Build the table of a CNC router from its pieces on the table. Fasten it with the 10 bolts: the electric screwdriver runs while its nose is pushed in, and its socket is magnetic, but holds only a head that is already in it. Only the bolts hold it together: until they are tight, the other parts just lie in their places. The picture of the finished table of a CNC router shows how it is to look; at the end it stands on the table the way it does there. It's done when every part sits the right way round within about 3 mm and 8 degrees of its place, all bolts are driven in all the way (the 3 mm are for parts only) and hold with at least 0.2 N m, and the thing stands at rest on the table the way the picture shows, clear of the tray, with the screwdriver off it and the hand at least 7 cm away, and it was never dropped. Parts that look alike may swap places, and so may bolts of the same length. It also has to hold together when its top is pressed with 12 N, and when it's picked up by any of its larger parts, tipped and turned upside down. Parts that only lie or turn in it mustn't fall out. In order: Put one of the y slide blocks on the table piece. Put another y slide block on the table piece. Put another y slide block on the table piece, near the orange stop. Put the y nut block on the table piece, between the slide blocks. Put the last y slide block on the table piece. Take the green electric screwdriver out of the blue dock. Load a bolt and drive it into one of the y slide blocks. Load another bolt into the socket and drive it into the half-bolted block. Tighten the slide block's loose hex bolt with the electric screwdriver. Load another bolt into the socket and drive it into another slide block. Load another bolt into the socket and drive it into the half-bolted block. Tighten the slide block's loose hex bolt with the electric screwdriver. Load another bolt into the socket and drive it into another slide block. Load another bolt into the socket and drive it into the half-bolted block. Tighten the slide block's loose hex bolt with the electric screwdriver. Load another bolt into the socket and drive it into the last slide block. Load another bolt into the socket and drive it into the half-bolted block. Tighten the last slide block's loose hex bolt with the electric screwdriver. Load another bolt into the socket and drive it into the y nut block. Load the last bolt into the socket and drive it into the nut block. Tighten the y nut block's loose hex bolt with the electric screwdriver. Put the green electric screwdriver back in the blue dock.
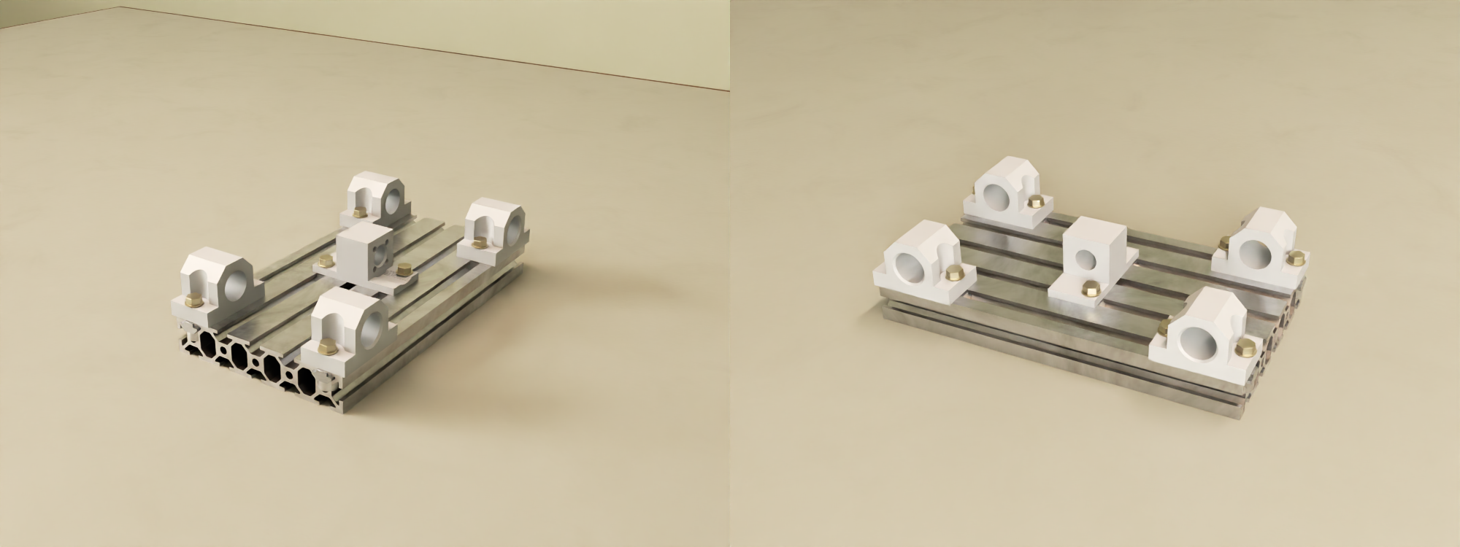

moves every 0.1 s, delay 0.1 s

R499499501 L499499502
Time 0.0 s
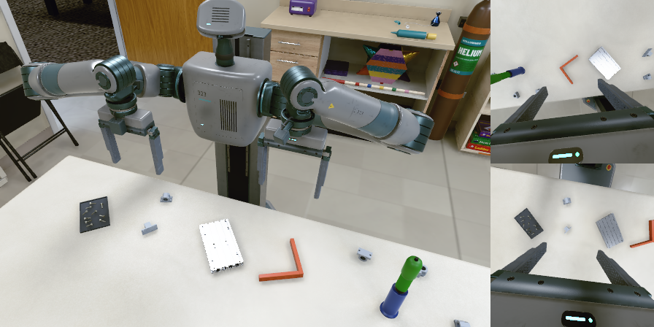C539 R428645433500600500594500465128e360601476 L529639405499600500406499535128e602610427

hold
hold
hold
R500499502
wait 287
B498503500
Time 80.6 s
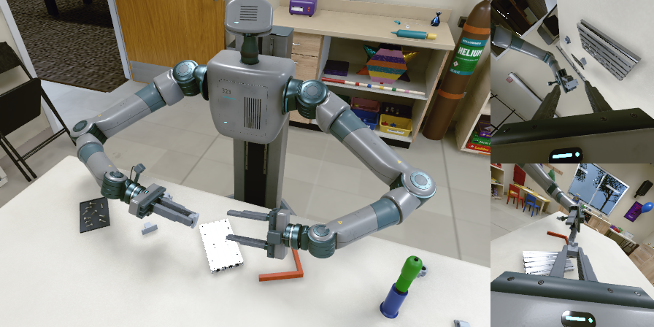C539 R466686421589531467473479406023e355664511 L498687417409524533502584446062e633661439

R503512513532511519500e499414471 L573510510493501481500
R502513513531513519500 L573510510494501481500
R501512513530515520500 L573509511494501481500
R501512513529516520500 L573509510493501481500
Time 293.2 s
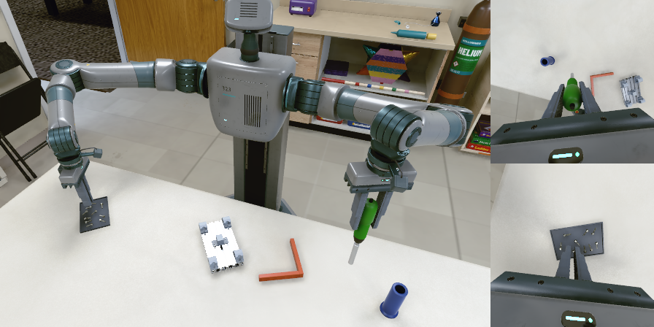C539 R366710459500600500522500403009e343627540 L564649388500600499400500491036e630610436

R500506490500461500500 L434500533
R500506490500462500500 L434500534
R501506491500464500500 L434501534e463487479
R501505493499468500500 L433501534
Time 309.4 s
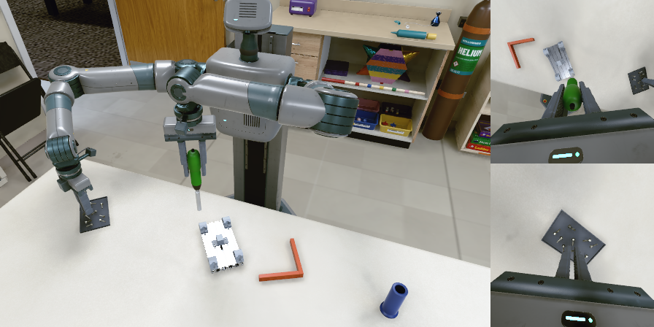C539 R367714454500600500577500436009e343630534 L467652433499600499400499491036e551591417

R503503504
R503503505
R503504505
R503504504
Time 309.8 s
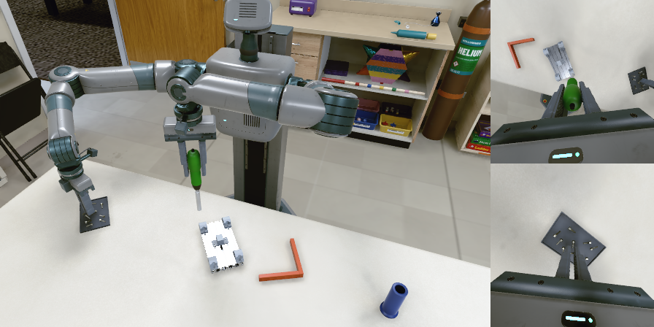C539 R367715455501600500577500436009e343630535 L467652433499600499400499491036e551591417

R502505503
R502505502
R502505501
R502504500
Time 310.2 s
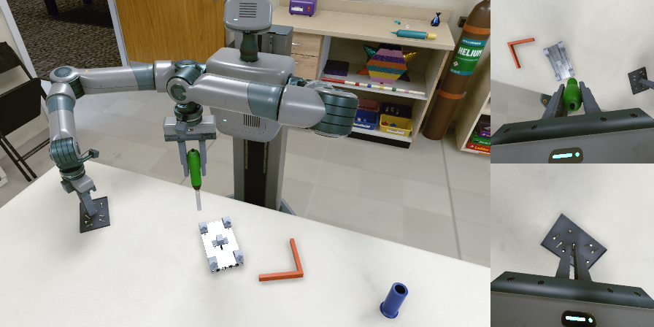C539 R367717456501600501577500436009e343631535 L467652433499600499400499491036e551591417

R501503500
R501503501
R501502501
R501502501
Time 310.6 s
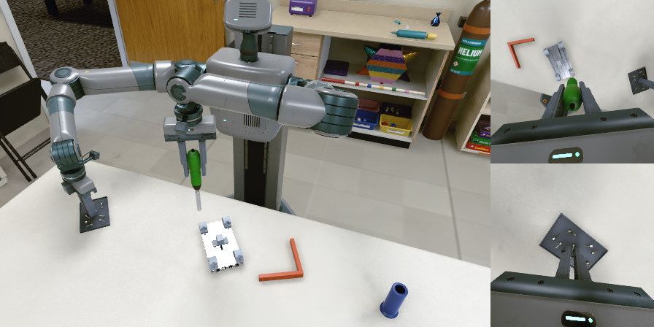C539 R368718456501600500577500436009e343632535 L467652433499600499400499491036e551591417

hold
R501501500
R501501500
R501499501
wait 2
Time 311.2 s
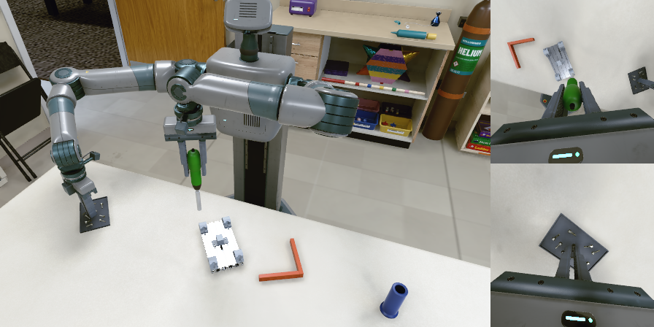C539 R368719456500600500577500436009e343632535 L467652433499600499400499491036e551591417

hold
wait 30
R501499500500500500491
hold
hold
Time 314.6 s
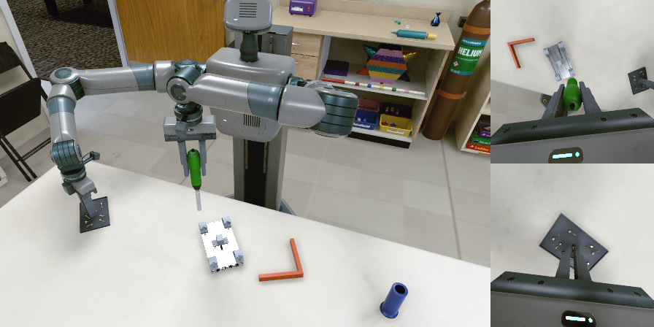C539 R367719456501600500577500436002e343632535 L467651434499600499400499491036e551591417

hold
hold
hold
hold
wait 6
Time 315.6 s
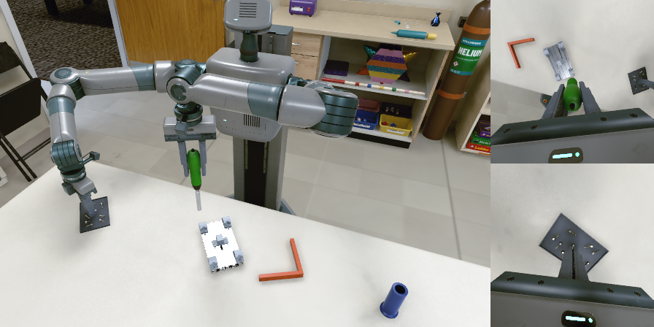C539 R368719456501600500577500436002e343632535 L467652433499600499400499491036e551591417

hold
hold
hold
hold
hold
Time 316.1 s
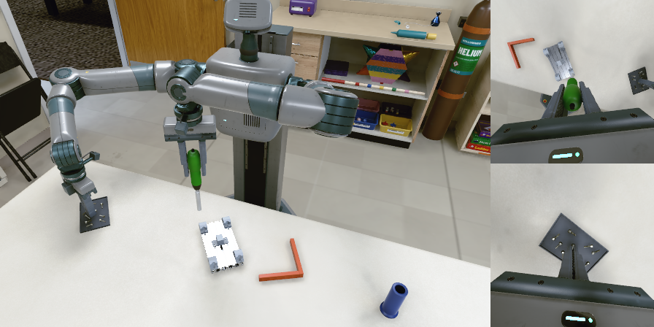C539 R368719456501600500577500436002e343632535 L467652433499600499400499491036e551591417

hold
hold
hold
hold
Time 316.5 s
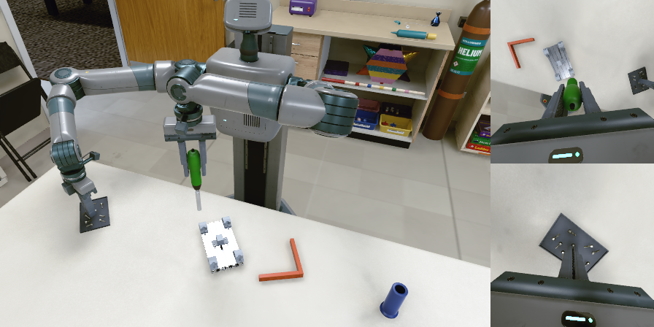C539 R368719456501600500577500436002e343632535 L467652433499600499400499491036e551591417

hold
hold
hold
hold
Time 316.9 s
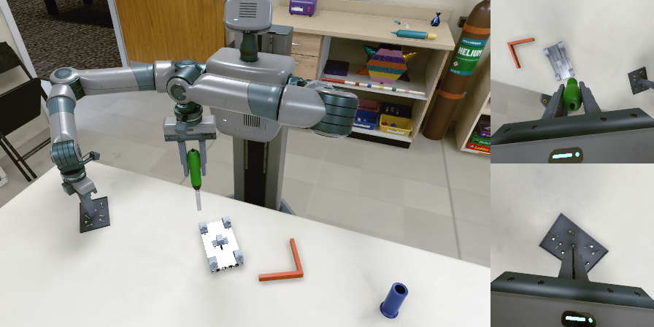C539 R368719456501600500577500436002e343632535 L467652433499600499400499491036e551591417

hold
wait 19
R501496501
R502489501
R504480500499501499500
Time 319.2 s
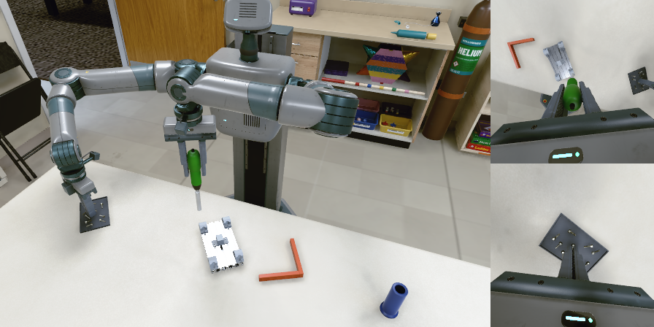C539 R368717456501600500577500436003e343632535 L467652433500600499400499491036e551591417

R510471499498503497500
R519468498497507493500
R532475496496513487500
R543485494495518482500
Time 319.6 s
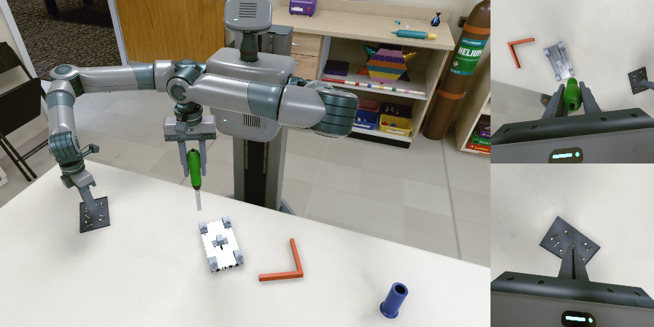C539 R372709455507600497572493431003e343630538 L467651434499600499400499491036e551591417

R552494492494522477500
R558497491494524474500e498510513
R561497491495525471500
R562496491496525470500
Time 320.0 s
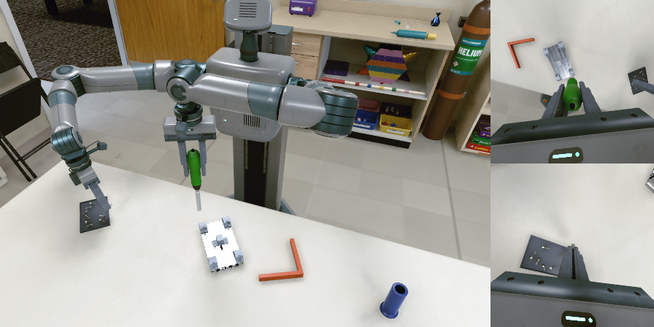C539 R392708452534593485544471415003e342632541 L467651433499600499400499491036e551590417

R562495492498524468500
R562495492500523468500
R562494492501522467500
R561494493503521466500e500519505
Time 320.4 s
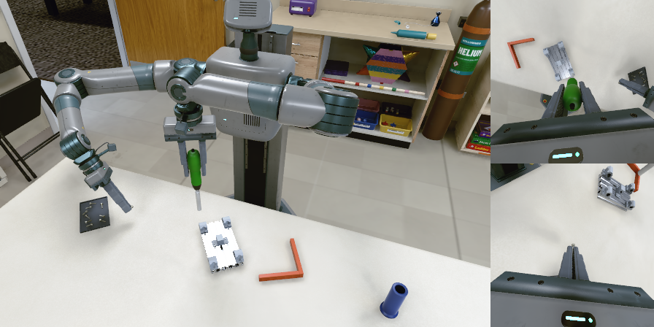C539 R409707450555580475514462409003e342638545 L467652433499600499400499491036e551590417

R560494493504520465500
R560494493506518465500
R560494493507516465500
R559494492508515464500 L499498502
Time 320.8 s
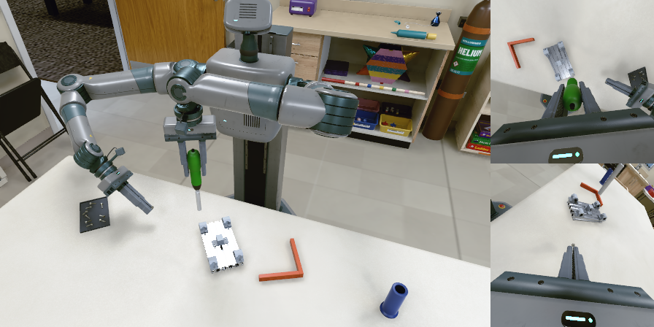C539 R428706448575556466482468407003e342645545 L467651433499600499400499491036e551591417

R558494491509513464500 L495499506
R554494492509511466500 L487499512
R547494494509508469500 L475500520
R538495496507506474500 L466502525
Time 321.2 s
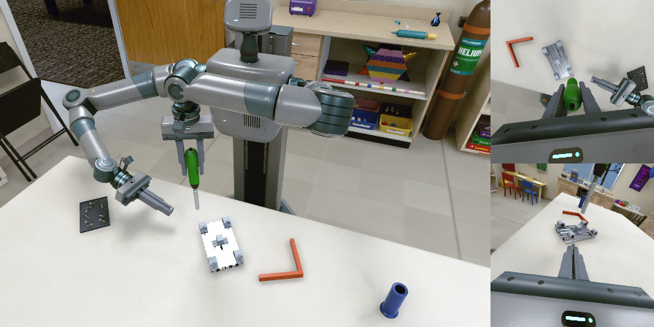C539 R447704445588527460461491408003e345660542 L462652437500600499400500491036e547591418

R527496497505504481500 L464508526
R518497498503503487500 L470514522e465504505
L481518515
R506498500501501497500 L491516508
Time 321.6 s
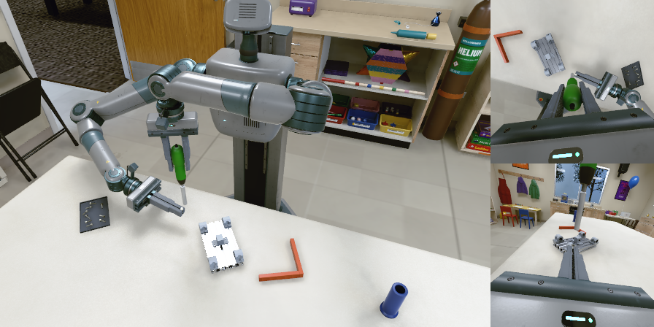C539 R452703444589515458458501409003e348669541 L452657444500600499400500491036e535591420

L497510504
L500504502
hold
hold
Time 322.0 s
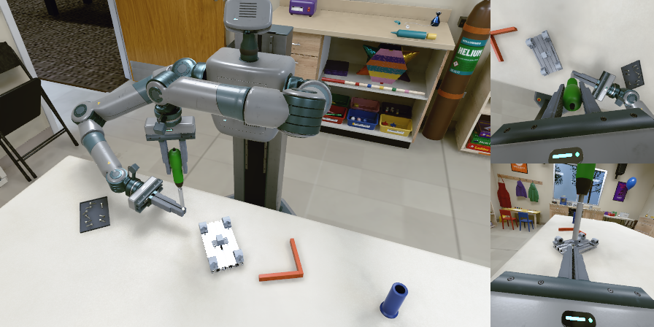C539 R453703444589515458457501410003e349670542 L452659444499600499400499491036e534593419

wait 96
L501499501
L501502501
L501506501
L501508501
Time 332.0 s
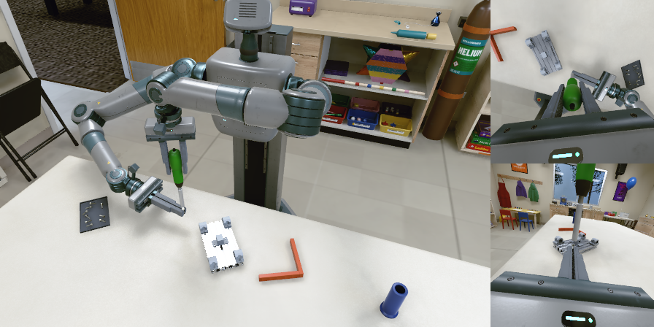C539 R453703444589515458457501410003e349670542 L452660444499600499400499491036e534593419

L501510501
L501511501
L501511501
hold
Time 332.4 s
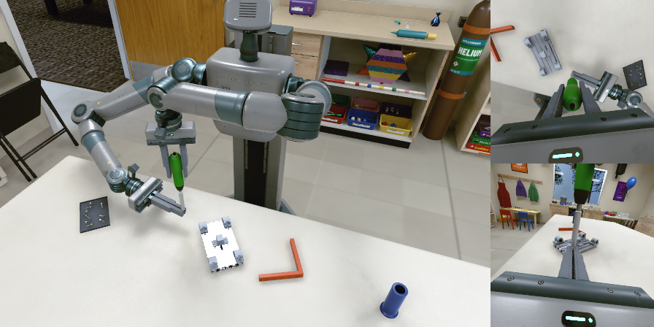C539 R453703444589516458457501410003e349670541 L452663444500600499400500491036e533595418

L501504501
L501501501
hold
L500500501
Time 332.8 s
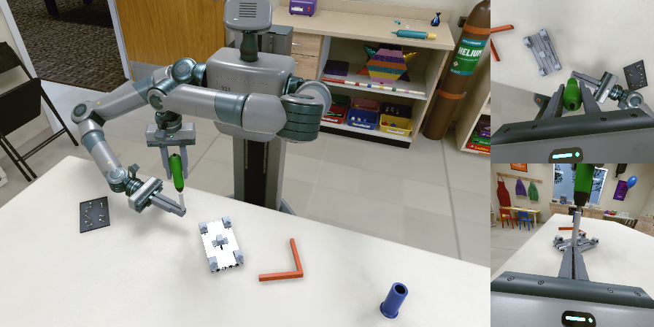C539 R453703444589516458457501410003e349669541 L452664444500600499400500491036e533595418

hold
L500499502
L501498502
L502497501
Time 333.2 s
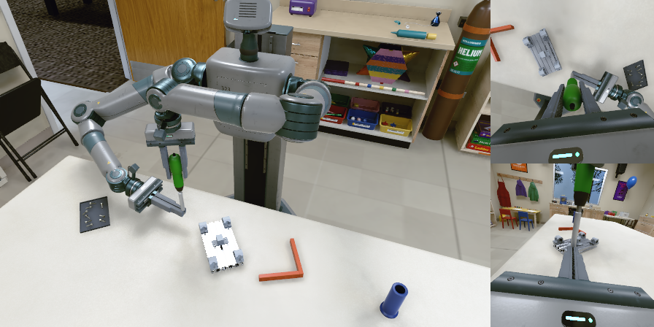C539 R453703444589516458457501410002e349669541 L451663445500600499400500491036e532595419

hold
hold
hold
hold
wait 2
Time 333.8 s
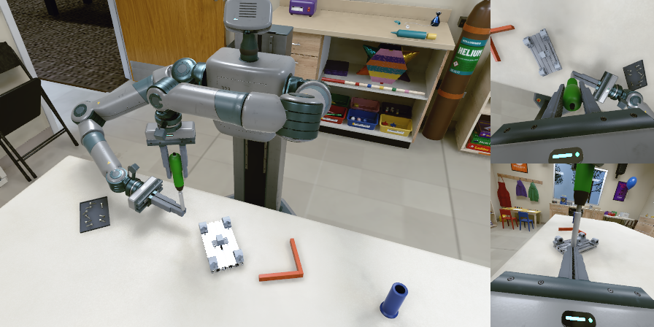C539 R453703444589516458457501410002e349669541 L452663445500600499400500491036e533595419

hold
hold
hold
hold
hold
hold
hold
L501498501
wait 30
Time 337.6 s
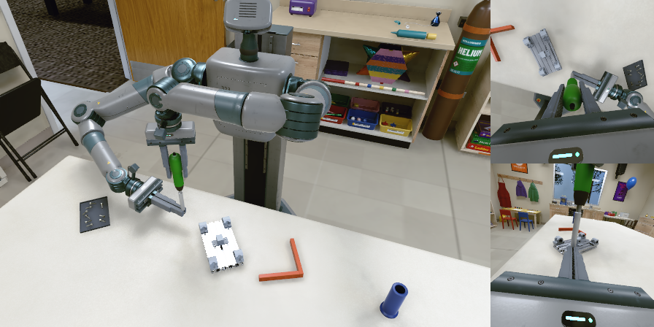C539 R453703444589515458457501410002e349670542 L451663445500600499400500491036e533595419

hold
hold
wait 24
R501499501500500500514
hold
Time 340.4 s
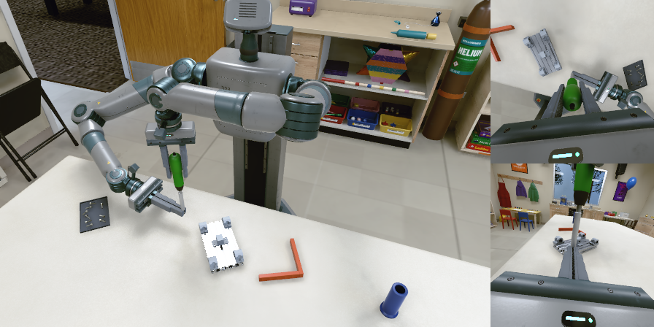C539 R453703444589515458457501410016e349670542 L451663445500600499400500491036e533595419

hold
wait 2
L502493501
L502487501
L502479501
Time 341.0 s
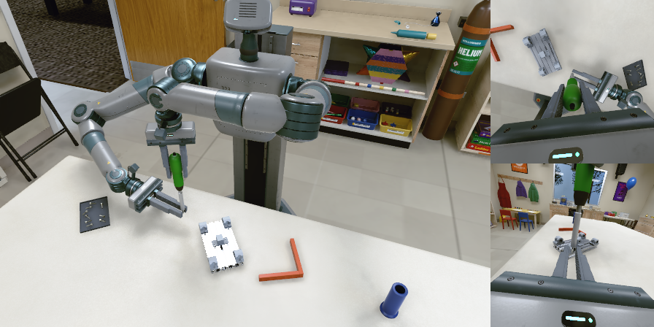C539 R453703444589515458457501410016e349670542 L452662445499600499400499491036e533594419

R502499500500500501493 L503475500
R505499498 L510478499
R510499495501499503500 L519485498
R518498489502497505500 L534496495
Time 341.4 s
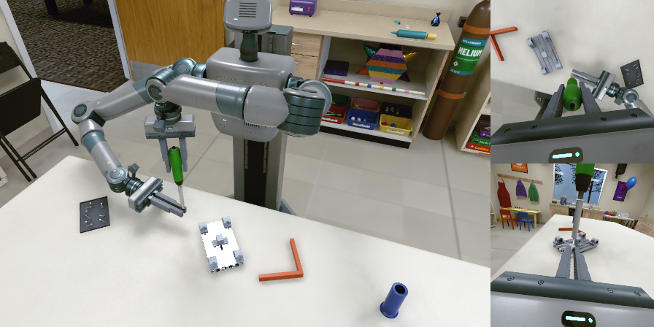C539 R454703443589516458458501409008e349669540 L454656444499600499400499491036e536591419

R526496482503496508500 L547505493
R534495476503494511500 L556511491e552508488
R539495472503493512500 L560514491
R543494470504492513500 L561515492
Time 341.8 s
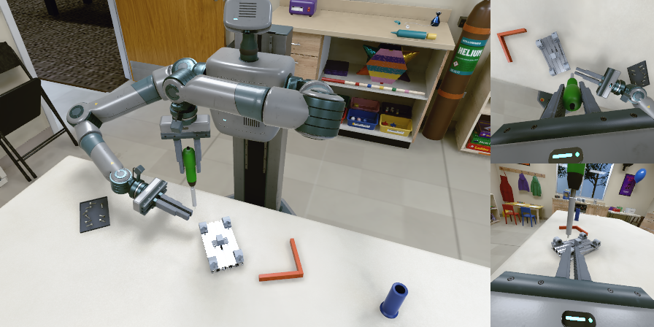C539 R461702438590524463462500408008e350662524 L467658442499600499400499491036e551593416

R544493470504492513500 L559515493
R544493471504492513500e529447422 L550519494
R542494473504492513500 L537523496
R537497478504493511500 L522523498
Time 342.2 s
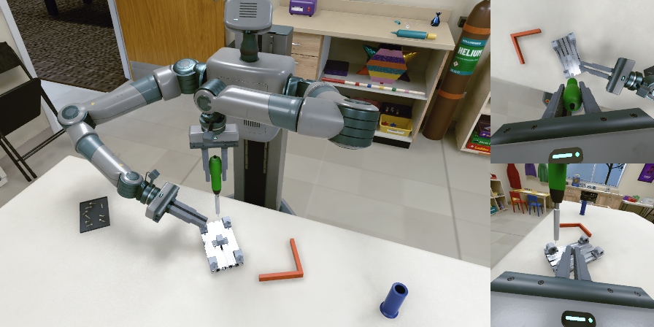C539 R475700428589537473471500404008e358647500 L484664439499600499400499491036e567598414

R529501483503494509500 L511520500e509512497
R518509490 L504513501
R509516495
R504517499
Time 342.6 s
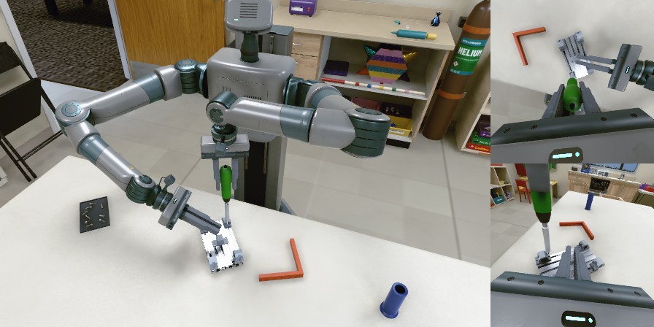C539 R484702423586546480477501403008e366641489 L488670439499600499400499491036e569601413

R502514500
R501509501
hold
hold
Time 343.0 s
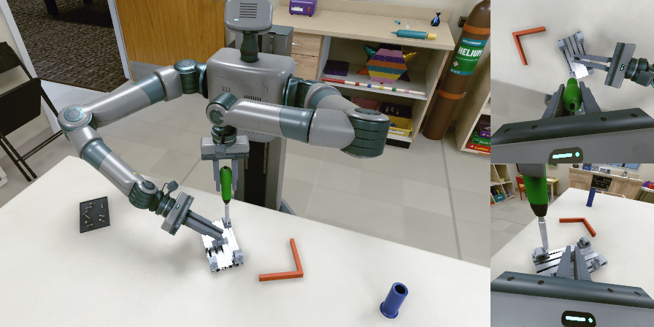C539 R485706422586546480477500403008e366644488 L488671439499600499400499491036e569601413

hold
hold
hold
hold
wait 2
